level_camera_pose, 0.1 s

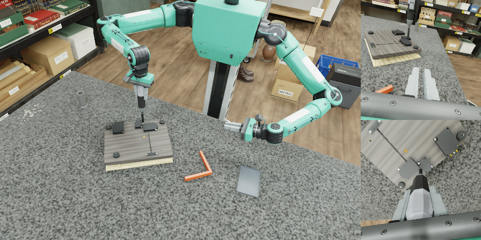R -138 745 925, 0 100 -1, -95 0 32, 32. L 267 823 829, -89 22 40, 41 0 91, 9. Base. Camera 1751, 4 69 72, 100 -6 0
R466686481500600499405500532032 L567706457411522540541500591009 B500500500

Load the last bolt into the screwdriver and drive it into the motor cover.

R466686481500600499405500532022 L567706457411522540541500591010
